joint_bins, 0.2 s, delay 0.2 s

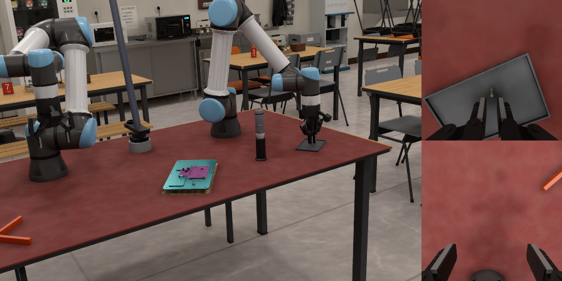R joints -28 -27 128 101 90 -28, 378 -437 986, 0 -1 -100, 0 -100 1, 81. L joints -41 10 131 143 89 -31, 472 597 799, 3 1 -100, 16 -99 -1, 13. Camera 1955 -728 1427, -83 47 -30, 50 86 -6

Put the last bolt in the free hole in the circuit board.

128 128 128 128 128 128 241 128 129 128 129 128 128 48
